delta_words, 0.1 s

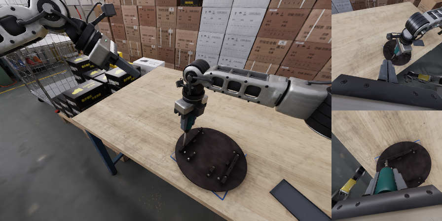R 85 362 349, -1 100 0, 79 0 61, 36. L -94 168 378, 68 71 21, 29 0 -96, 0. Base. Head 11 40. Camera 547, 0 64 77, 100 0 0

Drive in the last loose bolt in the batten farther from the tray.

R down 3 tipaway 0 close 10 L right 0 tipaway 0 open 5 B500500500
